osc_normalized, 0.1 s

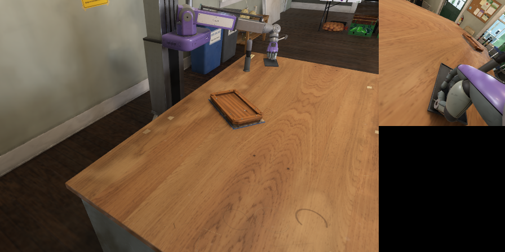R 613 334 3, 10 3 -99, 27 -96 0, 0, tips 18 36 104, 19 60 104, 6 37 87, -9 32 78, -18 32 70. Base. Camera 1141 -1509 698, -48 66 -58, 82 57 -2

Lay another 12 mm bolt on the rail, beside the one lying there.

[-0.001, -0.004, 0.000, -0.001, 0.001, 0.073, 1.00, 0.000, 0.000, 0.000, 0.000, 0.000, 0.000, 0.000, 0.000, 0.000, 0.000, 0.000, 0.000, 0.000, 0.000, 0.000, 0.000, 0.000, 0.000]
